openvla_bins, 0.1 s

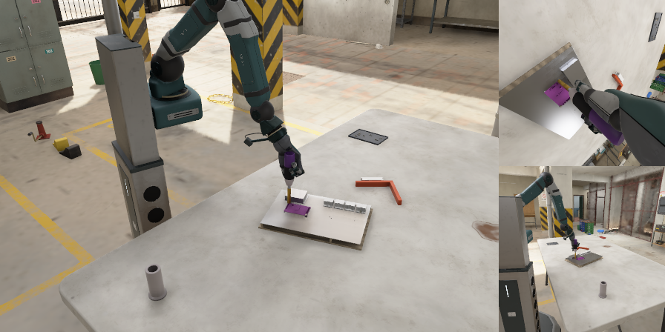R 145 41 1309, 20 86 -46, 65 23 72, 0, tips 71 92 78, 22 44 83, 5 40 72. Base. Camera 815, -4 -88 -48

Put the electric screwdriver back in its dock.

128 125 127 128 128 128 0 128 128 128 128 128 128 128 128 128 128 128 128
